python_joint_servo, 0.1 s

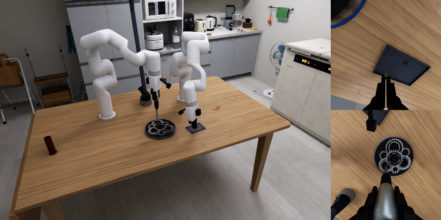R joints 25 -11 20 125 5 65 -4, 345 -21 244, -1 1 -100, 73 -68 -1, 34. L joints 0 15 20 134 -29 29 -102, 506 183 54, 17 10 -98, -56 83 -1, 2. Camera 1560 -420 902, -80 30 -52, 37 93 -3
right.servo_j([0.444, -0.184, 0.354, 2.178, 0.081, 1.141, -0.065])
right.gripper.move(0.034)
left.servo_j([0.000, 0.258, 0.342, 2.331, -0.511, 0.500, -1.781])
left.gripper.move(0.002)

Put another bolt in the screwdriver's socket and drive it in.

right.servo_j([0.444, -0.185, 0.354, 2.176, 0.081, 1.143, -0.065])
right.gripper.move(0.022)
left.servo_j([-0.073, 0.255, 0.409, 2.297, -0.316, 0.561, -1.937])
left.gripper.move(0.000)
